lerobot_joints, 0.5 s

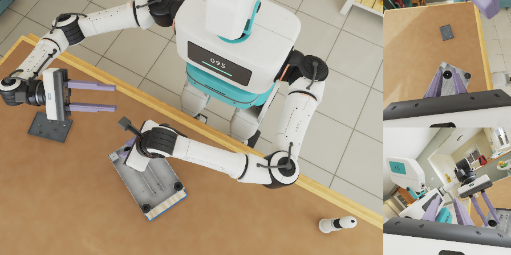R joints 73 54 -51 78 -13 97 -27, 403 -185 425, -42 91 0, 68 32 -66, 44. L joints 95 10 -75 83 -83 77 -9, 475 -124 260, 8 -50 -86, -99 -13 -2, 28. Torso joints 300. Base. Camera 624 176 1220, -30 -16 -94, -49 87 0
{"right_j1.pos": 73.0, "right_j2.pos": 54.1, "right_j3.pos": -50.8, "right_j4.pos": 77.9, "right_j5.pos": -13.2, "right_j6.pos": 97.4, "right_j7.pos": -26.8, "right_grip.pos": 34, "left_j1.pos": 94.9, "left_j2.pos": 10.0, "left_j3.pos": -74.5, "left_j4.pos": 83.0, "left_j5.pos": -83.5, "left_j6.pos": 76.6, "left_j7.pos": -8.6, "left_grip.pos": 22, "t1.pos": 299.6, "forward.pos": 0.0, "left.pos": 0.0, "turn_left.pos": 0.0}

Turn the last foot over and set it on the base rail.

{"right_j1.pos": 73.0, "right_j2.pos": 54.2, "right_j3.pos": -50.8, "right_j4.pos": 78.0, "right_j5.pos": -13.2, "right_j6.pos": 97.3, "right_j7.pos": -26.8, "right_grip.pos": 34, "left_j1.pos": 91.8, "left_j2.pos": 4.1, "left_j3.pos": -81.6, "left_j4.pos": 80.5, "left_j5.pos": -93.3, "left_j6.pos": 69.2, "left_j7.pos": 7.4, "left_grip.pos": 20, "t1.pos": 299.7, "forward.pos": 0.0, "left.pos": 0.0, "turn_left.pos": 0.0}
